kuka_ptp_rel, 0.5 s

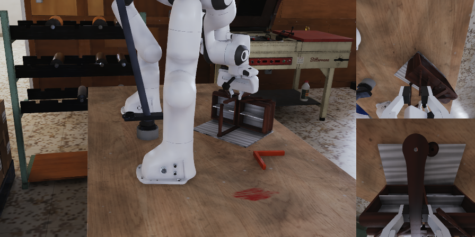R joints -12 4 56 140 -5 38 10, 408 -28 186, 0 0 -100, -60 80 0, 17. L joints -1 -32 20 154 14 56 -90, 408 236 300, 2 -2 -100, 99 -15 2, 17. Camera -231 -1581 674, 22 91 -34, 98 -22 3

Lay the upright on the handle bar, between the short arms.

R: PTP_REL {A1 1.60, A2 1.01, A3 0.29, A4 -0.18, A5 -1.93, A6 -0.62, A7 3.51}
R: GRIP(0.3)
